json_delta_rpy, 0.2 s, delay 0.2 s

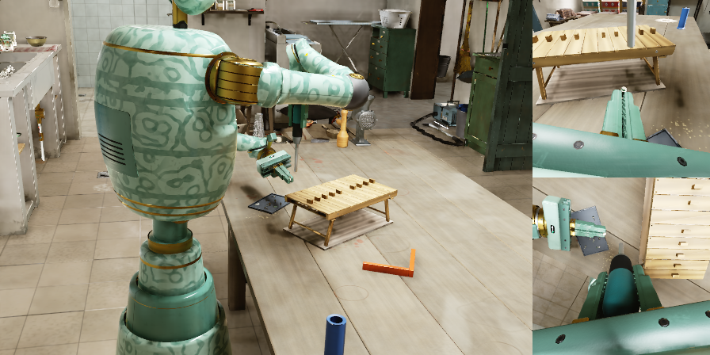R 433 -63 1065, 0 -1 -100, 23 -97 1, 31. L 457 -11 862, -18 -95 -26, -94 24 -24, 2. Base. Camera -815 -1275 1507, 64 69 -34, 74 -67 2

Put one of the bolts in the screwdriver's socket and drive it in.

{"right": {"position": {"x": 0.7, "y": 5.3, "z": -2.1}, "grip": 0.00}, "left": {"position": {"x": -0.5, "y": -1.6, "z": -0.2}, "rotation": {"roll": -0.4, "pitch": 2.4, "yaw": 0.4}, "grip": 0.03}}
